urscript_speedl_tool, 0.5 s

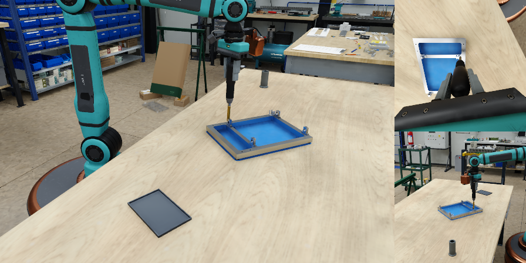R 122 301 1059, -2 100 -1, -59 0 81, 35. Base. Camera 518, 0 44 90, 100 0 0

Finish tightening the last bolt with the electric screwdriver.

speedl(in_tool([0.000, 0.000, 0.009, 0.00, 0.00, 0.00]), a=5)
rq_move(255)
set_base([0.000, 0.000, 0.000])
